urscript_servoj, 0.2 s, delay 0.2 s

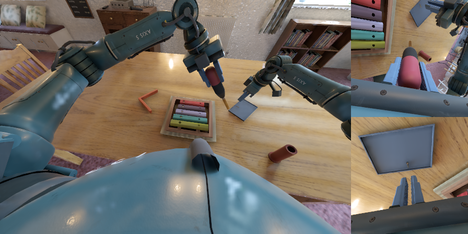R joints 75 36 -78 61 -95 76 147, 612 -251 69, 12 19 -97, -83 56 0, 8. L joints 84 20 -69 88 -80 78 -114, 466 -59 256, -6 -57 -82, 0 -82 57, 35. Torso joints 344. Base. Camera 103 13 504, 59 11 -80, 18 -98 0
servoj([1.3020, 0.6225, -1.3547, 1.0575, -1.6617, 1.3224, 2.5602]) # right
rq_move(235) # right
servoj([1.4619, 0.3406, -1.2077, 1.5443, -1.3977, 1.3536, -1.9831]) # left
rq_move(173) # left
set_torso([0.344])
set_base([0.000, 0.000, 0.0000])

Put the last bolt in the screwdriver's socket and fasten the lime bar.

servoj([1.2888, 0.6194, -1.3577, 1.0527, -1.6688, 1.3053, 2.5752]) # right
rq_move(234) # right
servoj([1.4619, 0.3424, -1.2058, 1.5459, -1.3963, 1.3527, -1.9832]) # left
rq_move(255) # left
set_base([0.000, 0.000, -0.0001])
